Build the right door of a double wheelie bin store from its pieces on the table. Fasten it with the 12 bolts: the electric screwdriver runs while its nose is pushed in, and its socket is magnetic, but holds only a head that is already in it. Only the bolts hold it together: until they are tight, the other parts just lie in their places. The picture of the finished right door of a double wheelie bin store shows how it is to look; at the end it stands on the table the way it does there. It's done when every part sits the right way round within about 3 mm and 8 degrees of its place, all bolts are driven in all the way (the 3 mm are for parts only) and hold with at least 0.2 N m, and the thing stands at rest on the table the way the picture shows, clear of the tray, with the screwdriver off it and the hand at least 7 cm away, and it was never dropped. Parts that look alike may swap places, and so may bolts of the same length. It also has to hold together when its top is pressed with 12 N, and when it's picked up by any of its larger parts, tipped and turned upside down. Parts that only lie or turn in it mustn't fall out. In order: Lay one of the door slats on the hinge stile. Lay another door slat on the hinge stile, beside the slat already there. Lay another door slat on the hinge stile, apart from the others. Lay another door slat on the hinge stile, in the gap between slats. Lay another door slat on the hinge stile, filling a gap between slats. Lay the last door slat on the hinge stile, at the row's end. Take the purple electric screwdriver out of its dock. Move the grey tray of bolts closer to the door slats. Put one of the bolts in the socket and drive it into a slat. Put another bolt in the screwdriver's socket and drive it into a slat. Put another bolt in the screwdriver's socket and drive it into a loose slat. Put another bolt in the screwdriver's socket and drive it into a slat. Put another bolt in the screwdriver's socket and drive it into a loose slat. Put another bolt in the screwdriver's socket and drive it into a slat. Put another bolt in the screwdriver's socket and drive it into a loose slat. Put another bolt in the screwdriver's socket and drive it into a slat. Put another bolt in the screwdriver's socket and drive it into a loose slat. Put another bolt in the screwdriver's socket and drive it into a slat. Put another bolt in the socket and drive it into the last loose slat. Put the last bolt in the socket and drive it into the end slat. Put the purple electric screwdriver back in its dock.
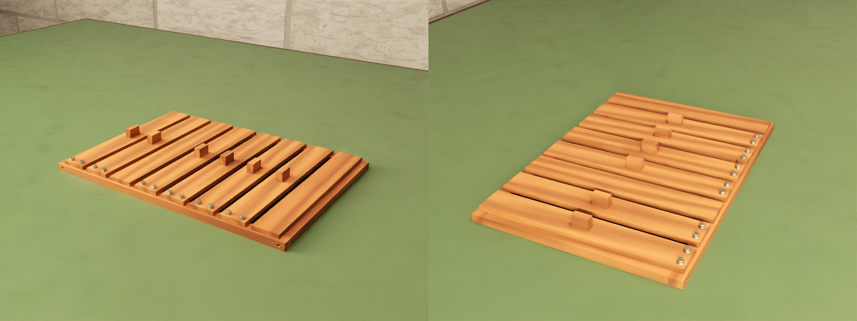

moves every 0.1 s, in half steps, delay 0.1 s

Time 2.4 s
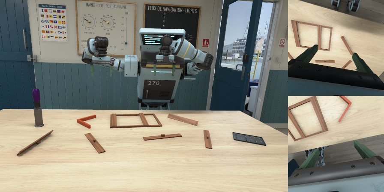C514 R432545552500600500400500491110e394515615 L534539548500600499600500509110e604514563

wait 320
R500496500
R500470500
R500440500
R500450500
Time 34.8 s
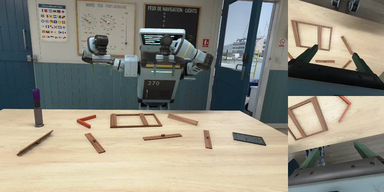C514 R432541552500600500400500492110e394513615 L534539548500600499600500509110e604514563

R500480500
hold
hold
hold
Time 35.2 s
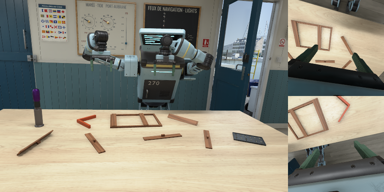C514 R432536552500600500400500491110e395509615 L534539548500600499600500509110e604514563

R500500500
hold
R496500497499500498500
R494500496498498496500
R491500496497498495500
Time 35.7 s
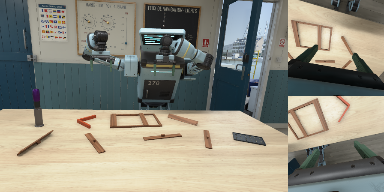C514 R431536552501600499400501491110e395510615 L534539548500600499600500509110e604514563

R487500493495498494500e496508509
R487502491494496492500
R486502489493496490500e495512512
R483502488493496490500
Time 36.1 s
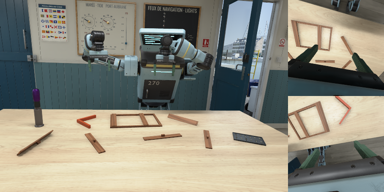C514 R428536550507600495401507488110e394512617 L534539548500600499600500509110e604514563

R480502487491496491500e495514512
R481504485490494489500
R480504483489492487500e492520511
R477506480487492487500e492522511
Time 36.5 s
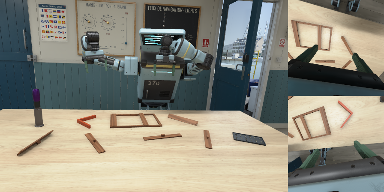C514 R424537547516598489402514483110e392516619 L534539548500600499600500509110e604514563

R476506479487492487500
R477508476485490487500e494530505
R478508473483490488500e496528504
R479510470482488487500e496530502
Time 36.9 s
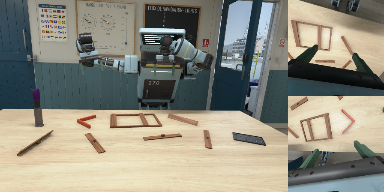C514 R419538543525595481405520475110e391521620 L534539548500600499600500509110e604513563

R479512468482486487500
R481512462480486487500e496534493
R484514459479486490500e497534490
R487512455476486492500
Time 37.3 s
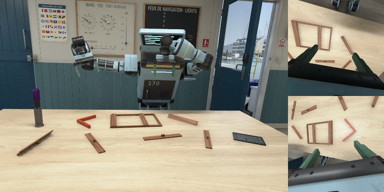C514 R415541535537588471411525463110e391528619 L534539548500600499600500509110e604514563

R489514452476484492500e502534481
R495512449477482494500 Le500502500
R497508445474482497500e504522473
R505508439472480498500e506514472
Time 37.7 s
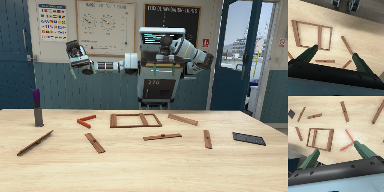C514 R414544525546580462417522448110e391536615 L534539548500600500600500509110e604513563

R504500437470482499500e508508471
R512504438472482503500e509514464
R513498436471482505500e511508463
R517492436472480507500e514504457
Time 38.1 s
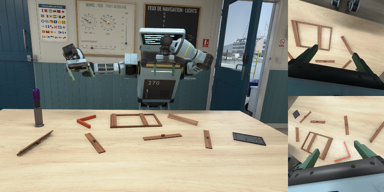C514 R415544512551572453426509433110e393539608 L534539548500600500600500509110e604514563

R521488436471480510500e517496458
R525492438473480513500e517492458
R529494441477478516500e517486458
R534496447479476520500e521482456 Le500502500
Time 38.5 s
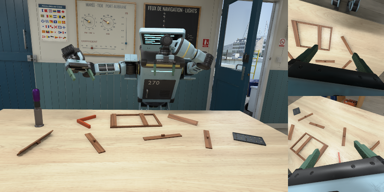C514 R421543497554566448440487421110e398538595 L534539548500600500600500509110e603514562

R536496455482474522500e521478458
R538504463486472525500e521472462
R533516472491472527500e522476464
R530512480496472527500e522470469
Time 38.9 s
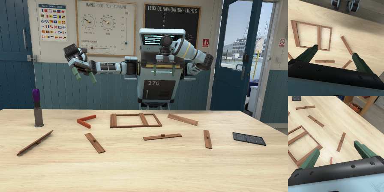C514 R428543489553569450458470414110e401535589 L534539548500600499600500509110e604514562

R528518488498472528500e520470472
R523518493500472527500e519470475
R518512496500474527500e520468477
R511508499502476526500e520466481 Le498502501
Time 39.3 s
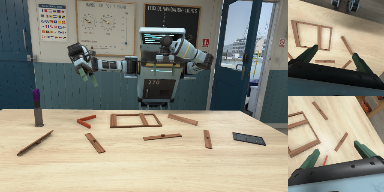C514 R434546487547580461487463408110e407526581 L534539548500600499600500509110e604513563

R504506500502476526500e519466484
R496502502501478524500e520470486
R495492503501480524500e519464488
R484498508504482525500e518468491
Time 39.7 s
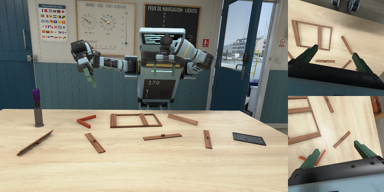C514 R434547487538587468507463407110e410521579 L534539548500600500600500509110e604513563

R479488511505482524500
R470490515508484525500e517466494
R462486521511486526500
R453482528515490526500e514466497
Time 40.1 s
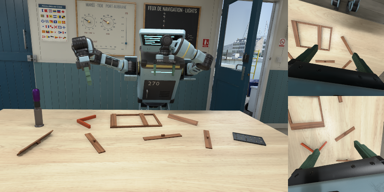C514 R427544490523595478527472408110e414512577 L534539548500600499600500509110e603514562

R448480535517492525500
R450476534515494521500
R454480534516498519500e513478500
R463480530516500514500
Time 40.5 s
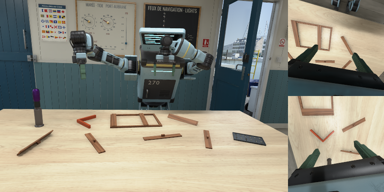C514 R418541497510599489534486407110e416508577 L534539548500600499600500509110e604514562

R470480529513500512500
R476482523509500509500
R482486518508500507500
R488492513507500505500
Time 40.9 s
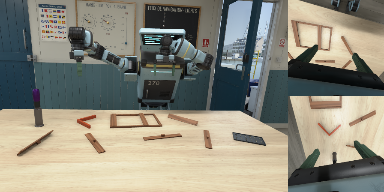C514 R412537502502600497535497406110e418505577 L534539548500600499600500509110e604514562

R494496505
hold
hold
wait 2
R500502500500500500460
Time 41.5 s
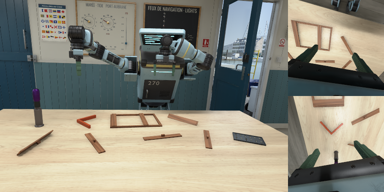C514 R411536503500600500535500406110e419504576 L534539548500600499600500509110e604514562

R500522500500500500460
R501550502500500500460
R501548502500500500460
R500520500500500500460
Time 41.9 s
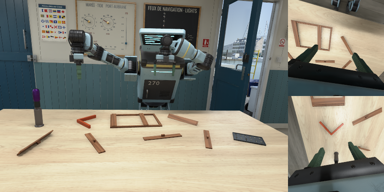C514 R411543504500600500535500406062e415508578 L534539548500600499600500509110e604514562

R500502500500500500472
hold
hold
hold
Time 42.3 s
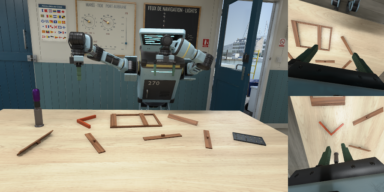C514 R411543504500600500535500406034e415508578 L534539548500600499600500509110e604514562

hold
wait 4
B501497500
B502494500
B504490500
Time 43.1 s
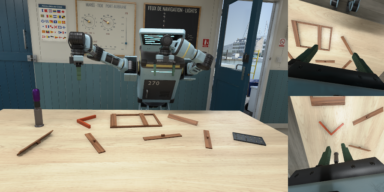C514 R410543503500600500535500406034e414508578 L533539548500600499600500509110e602514562

B505487500
B507484500
B508481500
B508478500
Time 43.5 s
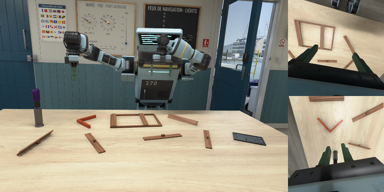C514 R404543500500600500535500406034e410508575 L527539545500600499600500509110e598514560

B509475500
B511473500
B512471500
B512469501
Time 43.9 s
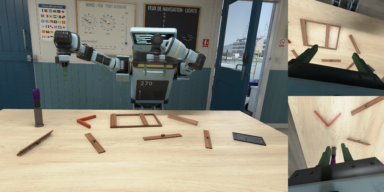C514 R394543495500600500535500406034e400508570 L517539540500600499600500509110e588514555

B513466501
B514464500
B515463500
B515462500
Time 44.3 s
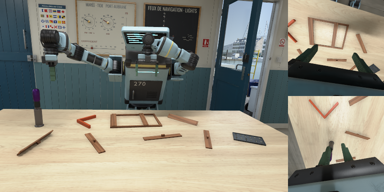C514 R380543488500600500535500406034e386508563 L503539533500600499600500509110e574514548

B515461500
B515461500
B515461500
B516461500
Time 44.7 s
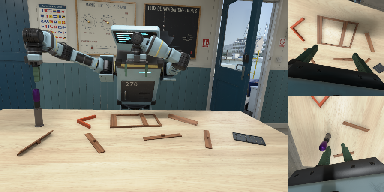C514 R361543479500600500535500406034e366508553 L484539524500600499600500509110e555514538

B516460500
B515461501
B515462501
B514463500
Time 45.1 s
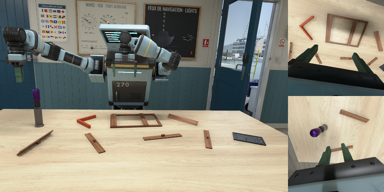C514 R346543470500600500535500406034e350508545 L468539516500600499600500509110e538514530

B514465500
B513467500
B512468500
B512470500
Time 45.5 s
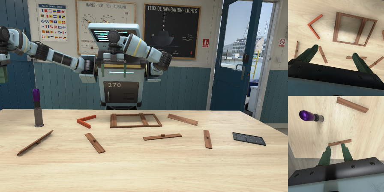C514 R333544464500600500535500406034e339508540 L456539509500600499600500509110e528514525

B511473500
B510476500
B508478500
B507481500
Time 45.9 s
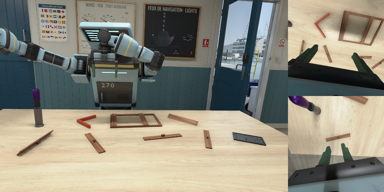C514 R322544458500600500535500406034e328508534 L445539504500600500600500509110e516514519

B506484500
B505487500
B504490500
B503494500
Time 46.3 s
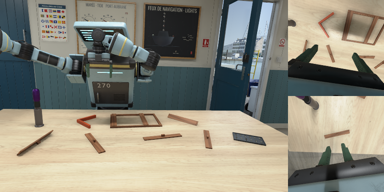C514 R315544455500600500535500406034e320508530 L438539500500600499600500509110e508514515

hold
hold
hold
hold
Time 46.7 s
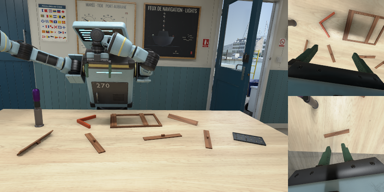C514 R315543455500600500535500406034e319508529 L438539500500600499600500509110e508514514

hold
hold
hold
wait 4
R500508500
